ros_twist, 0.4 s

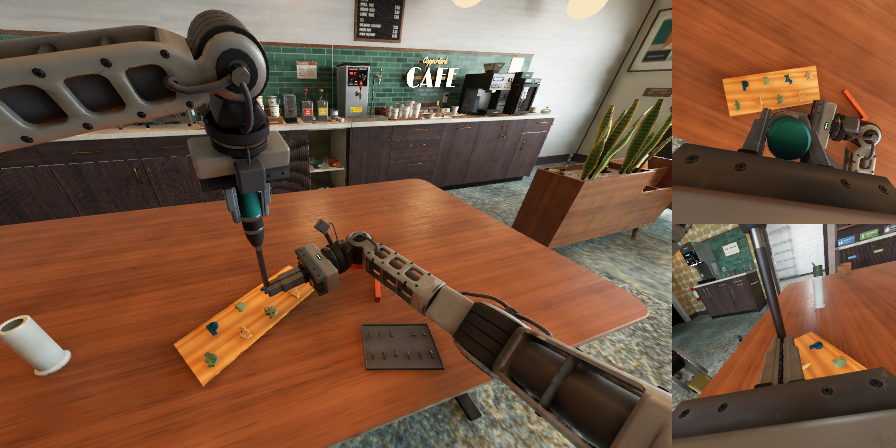R 479 47 118, -34 94 -10, 94 34 0, 2. L 483 60 287, 34 12 -93, 34 -94 0, 33. Base. Head -10 31. Camera 129 -16 460, 85 -15 -51, -18 -98 0

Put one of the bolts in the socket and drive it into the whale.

right_twist: {linear: {x: 0.000, y: 0.001, z: -0.011}, angular: {x: 0.01, y: -0.01, z: 0.00}}
right_gripper: {position: 0.017}
left_twist: {linear: {x: 0.000, y: 0.000, z: 0.000}, angular: {x: 0.00, y: 0.00, z: 0.00}}
left_gripper: {position: 0.023}
cmd_vel: {linear: {x: 0.000, y: 0.000}, angular: {z: 0.000}}
head: {pan: 0.00, tilt: 0.00}
